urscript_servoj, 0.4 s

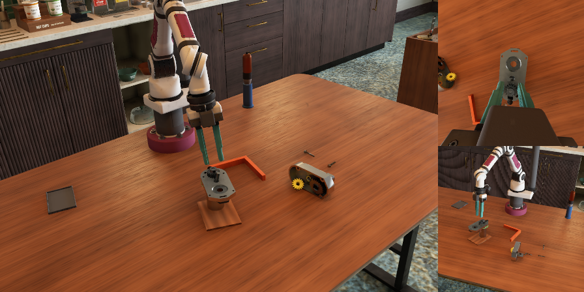R joints 19 28 94 -10 59 -14, 437 -131 178, 15 3 -99, -41 -91 -9, 26. Camera 1208 -676 737, -70 52 -49, 61 79 -5
servoj([0.3319, 0.4926, 1.6328, -0.1782, 1.0276, -0.2415])
rq_move(171)

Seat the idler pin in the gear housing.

servoj([0.2729, 0.5181, 1.6497, -0.2842, 0.9770, -0.1096])
